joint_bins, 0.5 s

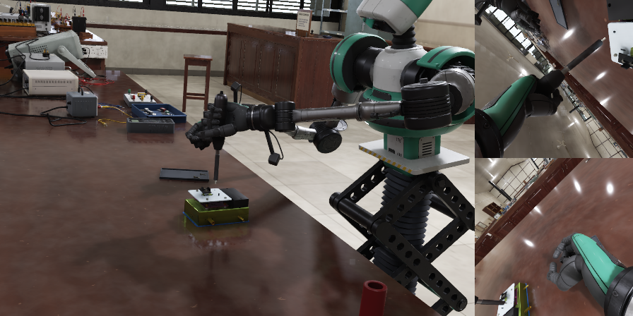R joints 5 27 1 118 36 -43 79, 567 -205 128, 52 79 -33, 79 -59 -18, 2, tips 17 35 106, 18 60 108, 6 43 74, -10 41 66, -21 39 59. L joints 98 44 -103 102 -14 -17 10, 660 34 224, 99 -8 -11, 9 98 15, 0, tips 35 -64 103, 20 -39 66, 6 -38 66, -10 -34 62, -22 -32 59. Torso joints 211. Base. Camera 1106 1400 540, -37 -89 -26, -93 36 8

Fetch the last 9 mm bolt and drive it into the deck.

133 92 113 149 14 65 165 5 128 128 128 128 128 128 128 128 128 128 128 128 128 128 128 122 128 131 127 123 128 128 0 128 128 128 128 128 128 128 128 128 128 128 128 128 128 128 128 128 128 128
